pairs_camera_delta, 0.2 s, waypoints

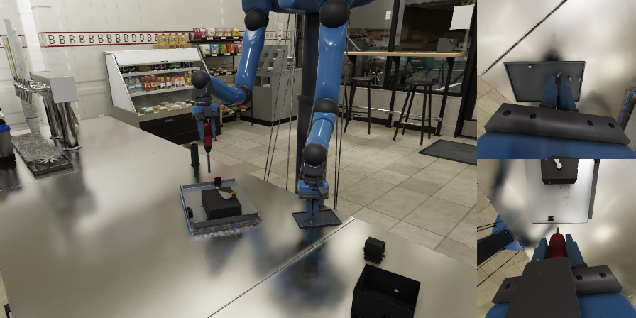R -125 -94 1306, 10 98 18, -90 17 -40, 36. L 251 192 1107, 3 94 35, -100 1 8, 9. Base. Camera 597, -3 -94 -35

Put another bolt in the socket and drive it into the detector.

R: position x=+0 y=-1 z=+0 grip=-36 | L: position x=-1 y=+6 z=+1 rotation rx=-0.1 ry=-0.1 rz=+0.0 grip=+10 | base forward=+0 left=+0 turn_left=+0.0
